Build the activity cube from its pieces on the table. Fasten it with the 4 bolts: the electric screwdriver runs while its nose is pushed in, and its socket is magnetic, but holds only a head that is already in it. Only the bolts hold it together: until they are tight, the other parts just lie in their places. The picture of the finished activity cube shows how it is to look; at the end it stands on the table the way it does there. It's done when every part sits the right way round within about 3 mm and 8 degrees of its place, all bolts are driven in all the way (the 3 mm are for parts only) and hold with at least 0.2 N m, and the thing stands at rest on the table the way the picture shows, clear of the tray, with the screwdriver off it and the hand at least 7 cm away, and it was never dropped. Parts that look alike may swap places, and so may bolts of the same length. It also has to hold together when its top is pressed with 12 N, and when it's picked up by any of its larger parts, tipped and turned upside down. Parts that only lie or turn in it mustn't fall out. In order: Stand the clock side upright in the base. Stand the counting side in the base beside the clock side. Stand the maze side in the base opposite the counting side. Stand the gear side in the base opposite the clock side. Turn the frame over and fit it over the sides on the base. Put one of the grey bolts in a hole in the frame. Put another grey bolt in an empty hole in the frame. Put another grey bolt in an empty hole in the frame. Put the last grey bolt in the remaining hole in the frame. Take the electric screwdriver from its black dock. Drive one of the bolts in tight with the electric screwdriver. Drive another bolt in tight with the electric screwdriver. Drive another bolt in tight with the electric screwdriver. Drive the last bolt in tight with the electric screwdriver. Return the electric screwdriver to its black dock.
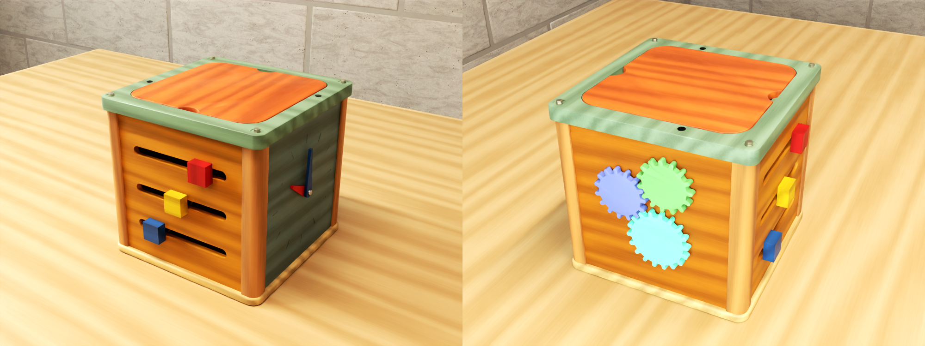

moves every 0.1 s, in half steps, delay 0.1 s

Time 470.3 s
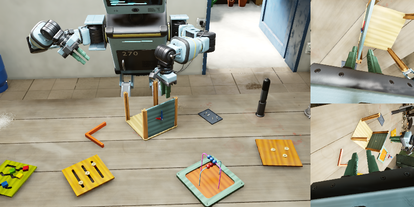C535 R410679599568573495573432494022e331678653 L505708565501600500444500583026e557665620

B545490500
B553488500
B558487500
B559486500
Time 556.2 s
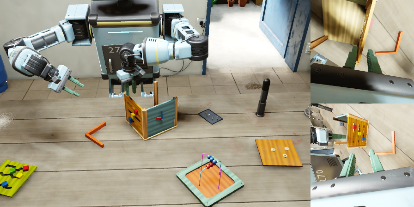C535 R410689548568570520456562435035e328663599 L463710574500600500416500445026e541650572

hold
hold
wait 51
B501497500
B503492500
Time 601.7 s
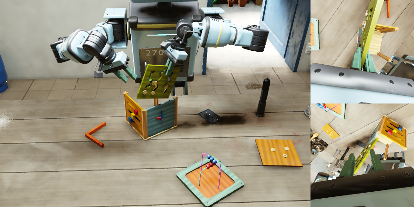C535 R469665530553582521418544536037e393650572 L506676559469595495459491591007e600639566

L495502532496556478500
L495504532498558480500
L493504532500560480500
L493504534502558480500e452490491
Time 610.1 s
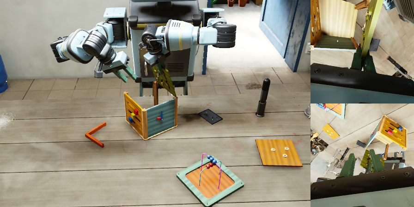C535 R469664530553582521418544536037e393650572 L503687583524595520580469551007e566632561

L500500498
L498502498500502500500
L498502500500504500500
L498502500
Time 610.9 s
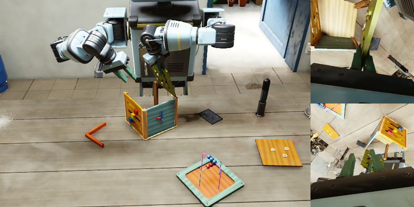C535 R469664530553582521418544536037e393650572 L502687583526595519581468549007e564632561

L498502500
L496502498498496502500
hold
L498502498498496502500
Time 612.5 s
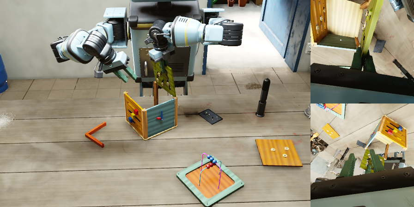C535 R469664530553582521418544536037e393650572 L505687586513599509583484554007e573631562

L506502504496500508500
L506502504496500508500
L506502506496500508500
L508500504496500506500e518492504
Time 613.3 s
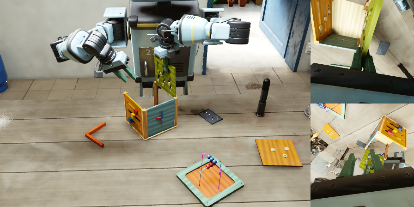C535 R469664530553582521418544536037e393650572 L508688588504600503584496554007e581630563

L504500504
hold
hold
hold
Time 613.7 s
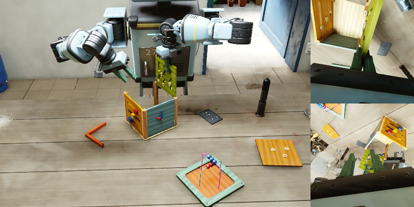C535 R469664530553582521418544536037e393650572 L510688589500600500584500554007e583630563

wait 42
L500502500
L500508500
L500518500500500502500
L502526498
L502536498
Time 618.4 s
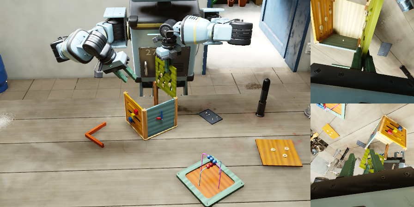C535 R469664530553582521418544536037e393650572 L510689589500600500584500554007e583631563

L498544502
L498552502
L500558500
L500560498e498532494
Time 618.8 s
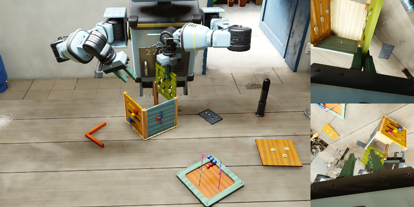C535 R469664530553582521418544536037e393650572 L510700589499600500584500554007e582637561

L500560498
L500562498
L502564500
L502558500
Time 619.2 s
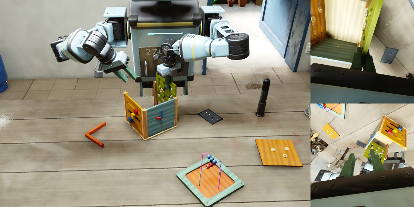C535 R469664530553582521418544536037e393649572 L510714588499600500584500554007e581645560

L502550498
L500540498
L498526500
L498514500500500502500
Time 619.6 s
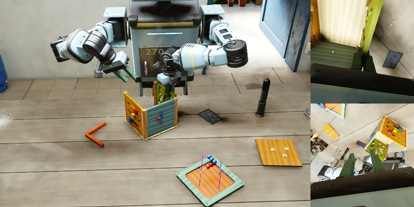C535 R469664530553582521418544536037e393649572 L510725588500600500584500554007e580653560

hold
L500500500
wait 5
L500502500
L498504500
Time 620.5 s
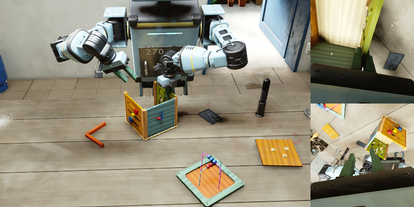C535 R469664530553582521418544536037e393649572 L510727588499600500584501554007e580654560

L498508500
L498510500
L498510500
L500500500500500500500
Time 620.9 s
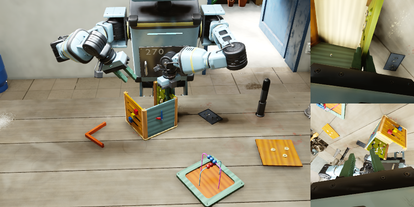C535 R469664530553582521418544536037e393649572 L510728589499600500584500554007e580655560

hold
hold
hold
hold
L500500498
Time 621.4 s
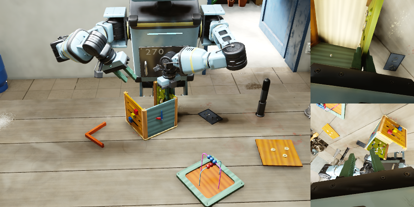C535 R469664530553582521418544536037e393649572 L510728589499600500584500554007e580655560

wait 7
L500500498500500500519
hold
hold
hold
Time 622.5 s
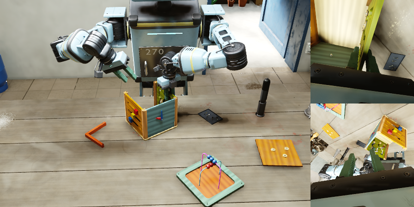C535 R469664530553582521418544536037e393649572 L510728588499600501584500554025e580655560

L500498502
L500494502
L500484502
L500472502
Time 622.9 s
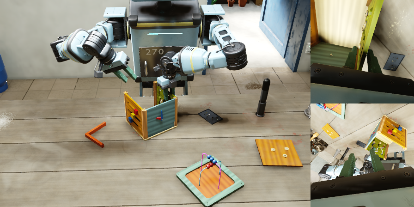C535 R469664530553582521418544536037e393649572 L510728588499600501584500554026e580655560

L498458502
L496444500
L498440500
L500446500
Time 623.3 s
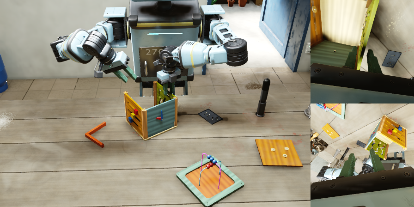C535 R469664530553582521418544536037e393649572 L509719589499600500584500554026e580649560

L502458500
L500470500
L500482500
hold
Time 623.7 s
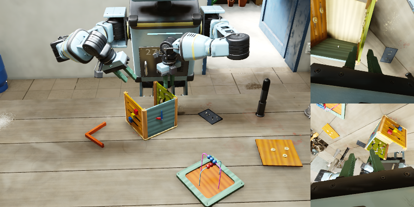C535 R469664530553582521418544536037e393649572 L510709589499600501584500554026e581644560

hold
hold
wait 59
R500500500498498500500 L502500498500498500500
R500498502494494498500 L512502492500492500500
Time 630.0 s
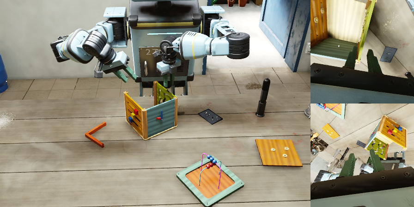C535 R469664530553582521418544536037e393649572 L510708589499600501584500554026e581643560

R500496502490486496496 L524504484500484500512
R500494502482476494500 L542508477500474500500
R502492504476466492500 L559510469500466500500e574500520
R500488506470458489500 L573510459500456500500
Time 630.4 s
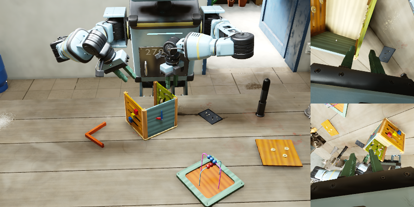C535 R469664530554582520416549523033e393650572 L515709586499600500577500564038e588644562

R500488508464452489500 L581512456500452500500
R498488508464452489500 L585516456500450500500
R498488506464452489500 L585516456500450498500
R500488506464452489500 L583514454500450498500
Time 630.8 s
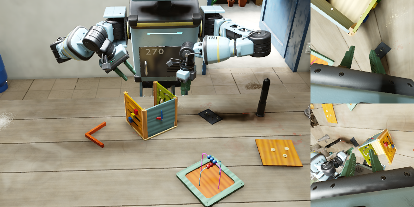C535 R469661532554583518420556481033e393651572 L532712576499600500550500586038e609646570

R500488506464452489500 L581516454500450500500e571506553
R500488506464450491500 L581518454500448500500
R500488506464450491500 L583516454500450498500
R500488506464450491500 L585518456500450498500
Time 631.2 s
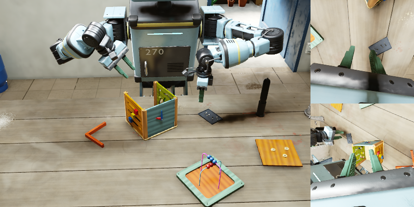C535 R469659533554583515439551439033e393652572 L550716566499600500514500599038e625648582

R498490506464452491500 L587522460500450498500
R500488508464452491500 L585522460500450498500
R500488508464452493500 L581522458500450500500e529504543
R500488506464450493500 L581524456498450500500
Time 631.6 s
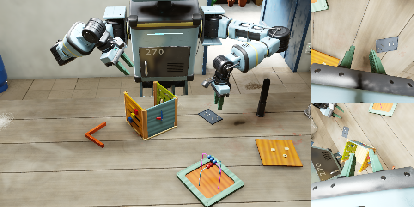C535 R469656534554583512466535413033e393654572 L567719558499600501480499598038e636651593

R500488506464450493500 L581524454498452498500
R500494506464450493500 L581528454500452498500
R500488506464450493500 L581526452500450500500
R500488506464452495500 L583526454500450500500
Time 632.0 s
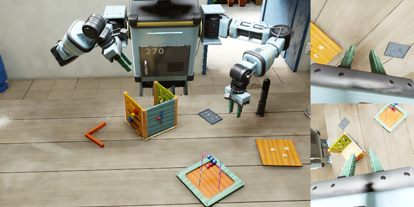C535 R469653536555583509508506400033e393654572 L587725547500600500442500581038e640653600

R500488506464452495500 L583526456498452498500
R498488508464450495500e490488504 L583526456498452498500e502504502
R498486508464450495500 L581526456500452500500
R496486506462452497500e494490504 L581526456500450500500
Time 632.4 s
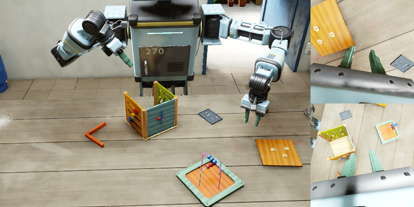C535 R469651537555583507544479413033e393654572 L606732537500600500416500554038e641655602

R498484506464452497500 L579526458498452498500
R500488506464450497500 L575530460498456498500
R500490506464450497500e496492504 L565536465500464500500
R500490506464452497500e490486508 L547542475500472500500
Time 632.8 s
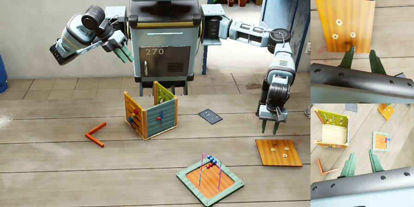C535 R468648539555584504570456444033e393653572 L623738528500600500402500520038e639658599

R498488506464452499500 L528546483498482498500
R498492506470458499500 L512548494498492498500
R500490504474466499500 L502540498
R500494504482476500500 L500532500500500500500
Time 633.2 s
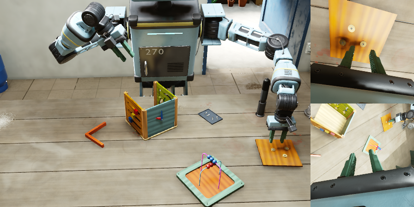C535 R468645540555584501583446484033e392651573 L630747524500600500400500505038e636662595

R500496504490484500500 L500520498
hold
R500500500498498500500 L498502500
hold
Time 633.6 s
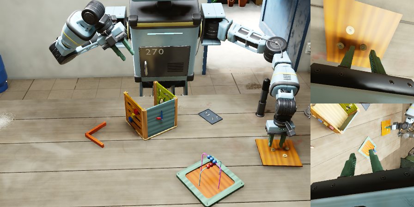C535 R468644541555584500584445500033e392652573 L630752524500600500400500505038e635665593

hold
hold
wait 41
L500504500
L498508498
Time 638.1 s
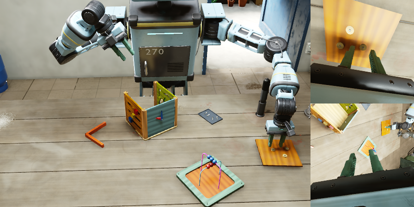C535 R468644541555584500584445501033e392652573 L630752524500600500400500505038e635665594

L498514498
L498518498
L498522500
L496524500
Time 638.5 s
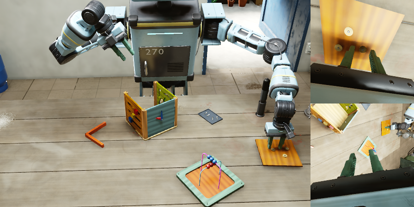C535 R468644541555584500584445501033e392652573 L630756523500600500400500505038e634666593

L498520500500498498500e492502492
L500514500
L500508500500500500500
hold
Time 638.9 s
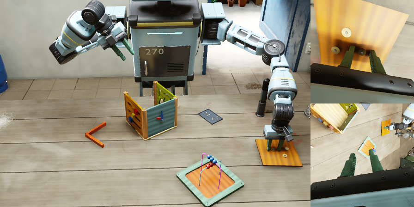C535 R468644541555584500584445501033e392651573 L629759524501600500400501504038e632667591

L500508500
L500508500500500500462
hold
hold
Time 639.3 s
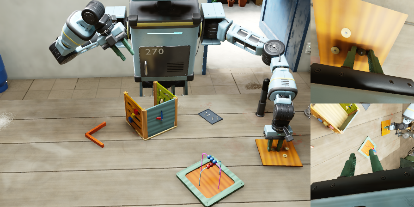C535 R468644541555584500584445501033e392652573 L629759523500600500400500504023e632668591

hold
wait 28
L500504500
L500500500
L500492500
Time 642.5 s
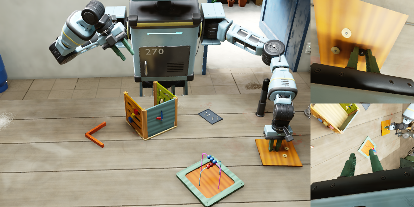C535 R468644541555584500584445501033e392652573 L629759523500600500400500504019e632668591

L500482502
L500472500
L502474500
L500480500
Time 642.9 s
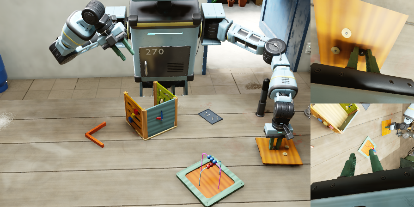C535 R468644541555584500584445501033e392652573 L629755523500600500400500505019e634666592

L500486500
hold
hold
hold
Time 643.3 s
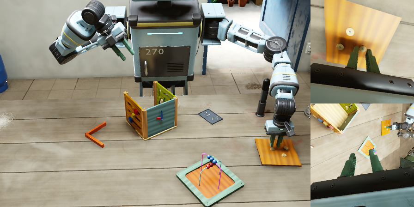C535 R468644541555584500584445501033e392652573 L629752523500600500400500505013e634664593

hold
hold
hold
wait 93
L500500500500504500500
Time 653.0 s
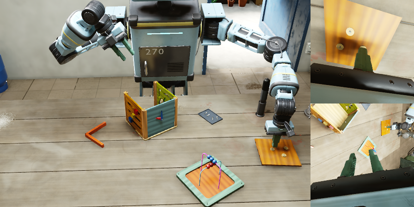C535 R468644541555584500584445501033e392652573 L629752523500600500400500505000e634664593

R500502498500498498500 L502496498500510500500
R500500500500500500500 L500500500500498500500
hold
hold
